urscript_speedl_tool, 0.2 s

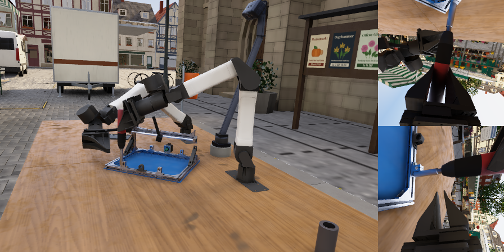R -289 325 1013, 30 31 -90, 9 -95 -30, 13. L -238 241 1010, -91 41 5, -6 -1 -100, 31. Camera 408, 1 21 98, 100 -5 0

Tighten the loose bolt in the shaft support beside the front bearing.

speedl(in_tool([0.000, 0.000, 0.000, 0.00, 0.00, 0.00]), a=5) # right
rq_move(209) # right
speedl(in_tool([0.001, -0.001, 0.003, -0.01, 0.01, 0.00]), a=5) # left
rq_move(184) # left
